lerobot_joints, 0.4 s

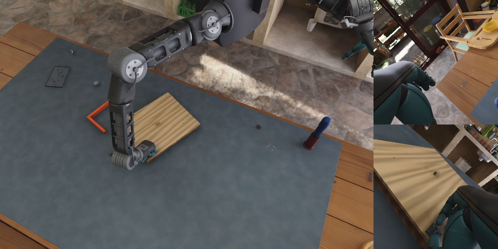R joints 36 100 -107 78 -27 67 8, 80 -616 25, 5 10 -99, -28 96 8, 9, tips 18 30 107, 18 63 107, 6 43 71, -10 41 63. L joints 67 23 -46 114 41 -114 57, 517 73 416, 0 0 -100, -100 0 0, 96, tips 15 12 123, 21 -106 124, 4 -106 125, -13 -107 122. Torso joints 380. Base. Camera 613 -894 1172, -39 38 -84, 70 72 0
{"right_j1.pos": 36.3, "right_j2.pos": 100.4, "right_j3.pos": -106.8, "right_j4.pos": 78.5, "right_j5.pos": -26.6, "right_j6.pos": 67.4, "right_j7.pos": 7.5, "right_grip.pos": 9, "right_thumb_x.pos": 17.7, "right_thumb_y.pos": 29.7, "right_thumb_z.pos": 106.6, "right_index_x.pos": 17.8, "right_index_y.pos": 63.1, "right_index_z.pos": 107.4, "right_middle_x.pos": 6.2, "right_middle_y.pos": 43.4, "right_middle_z.pos": 70.6, "right_ring_x.pos": -9.9, "right_ring_y.pos": 40.6, "right_ring_z.pos": 62.8, "left_j1.pos": 67.2, "left_j2.pos": 23.0, "left_j3.pos": -46.3, "left_j4.pos": 113.7, "left_j5.pos": 41.0, "left_j6.pos": -114.5, "left_j7.pos": 57.3, "left_grip.pos": 100, "left_thumb_x.pos": 15.1, "left_thumb_y.pos": 12.0, "left_thumb_z.pos": 123.1, "left_index_x.pos": 21.1, "left_index_y.pos": -105.7, "left_index_z.pos": 124.2, "left_middle_x.pos": 4.0, "left_middle_y.pos": -106.2, "left_middle_z.pos": 125.3, "left_ring_x.pos": -12.5, "left_ring_y.pos": -106.9, "left_ring_z.pos": 121.5, "t1.pos": 380.4, "forward.pos": 0.0, "left.pos": 0.0, "turn_left.pos": 0.0}

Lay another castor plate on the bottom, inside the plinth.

{"right_j1.pos": 32.8, "right_j2.pos": 103.0, "right_j3.pos": -101.8, "right_j4.pos": 82.1, "right_j5.pos": -28.4, "right_j6.pos": 66.0, "right_j7.pos": 10.3, "right_grip.pos": 8, "right_thumb_x.pos": 17.8, "right_thumb_y.pos": 30.8, "right_thumb_z.pos": 106.5, "right_index_x.pos": 17.7, "right_index_y.pos": 62.6, "right_index_z.pos": 107.3, "right_middle_x.pos": 6.2, "right_middle_y.pos": 43.4, "right_middle_z.pos": 73.1, "right_ring_x.pos": -9.9, "right_ring_y.pos": 40.3, "right_ring_z.pos": 65.4, "left_j1.pos": 67.0, "left_j2.pos": 23.1, "left_j3.pos": -46.4, "left_j4.pos": 113.8, "left_j5.pos": 40.9, "left_j6.pos": -114.3, "left_j7.pos": 57.4, "left_grip.pos": 100, "left_thumb_x.pos": 15.1, "left_thumb_y.pos": 12.0, "left_thumb_z.pos": 123.1, "left_index_x.pos": 21.1, "left_index_y.pos": -105.7, "left_index_z.pos": 124.2, "left_middle_x.pos": 4.0, "left_middle_y.pos": -106.2, "left_middle_z.pos": 125.3, "left_ring_x.pos": -12.5, "left_ring_y.pos": -106.9, "left_ring_z.pos": 121.5, "t1.pos": 382.2, "forward.pos": -0.1, "left.pos": 0.1, "turn_left.pos": 0.0}
